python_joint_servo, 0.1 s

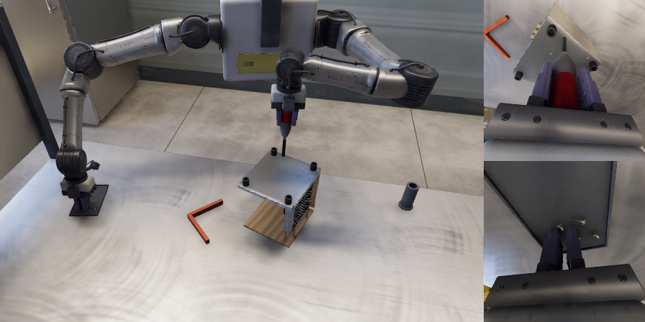R joints 28 82 -71 81 88 -39 7, 342 -646 18, 14 -2 -99, 14 99 0, 10. L joints 87 22 -83 128 91 -97 100, 340 29 329, 1 0 -100, 10 99 0, 34. Torso joints 381. Base. Camera 1281 -154 960, -77 4 -64, 6 100 -1
right.servo_j([0.483, 1.438, -1.245, 1.420, 1.528, -0.674, 0.118])
right.gripper.move(0.010)
left.servo_j([1.516, 0.388, -1.441, 2.241, 1.582, -1.687, 1.750])
left.gripper.move(0.034)
torso.move(0.381)
base.move(0.000, 0.000, 0.000)

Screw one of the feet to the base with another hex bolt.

right.servo_j([0.483, 1.437, -1.245, 1.420, 1.526, -0.670, 0.120])
left.servo_j([1.512, 0.386, -1.441, 2.229, 1.583, -1.684, 1.740])
left.gripper.move(0.000)
